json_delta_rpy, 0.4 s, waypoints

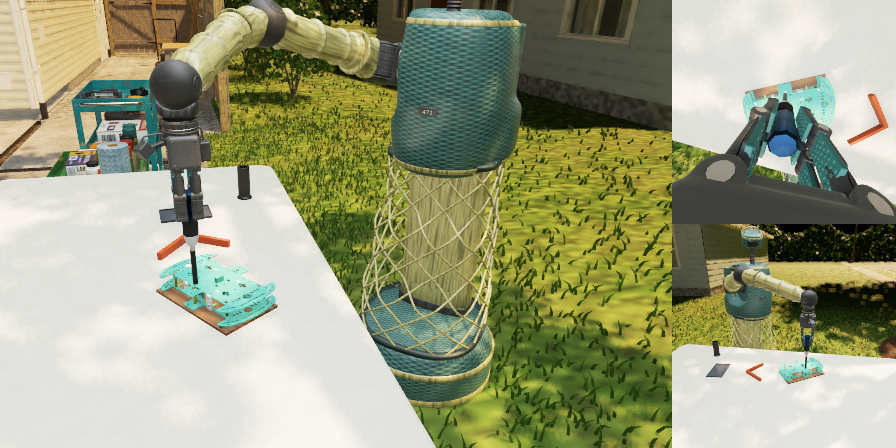R 1017 -190 229, 0 1 -100, -65 -76 0, 26. Base. Camera 1685 487 599, -81 -43 -40, -48 88 3

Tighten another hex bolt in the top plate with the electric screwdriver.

{"arm": {"position": {"x": 4.4, "y": -2.2, "z": -6.0}, "rotation": {"roll": 0.0, "pitch": -0.1, "yaw": 0.0}, "grip": 0.00}}
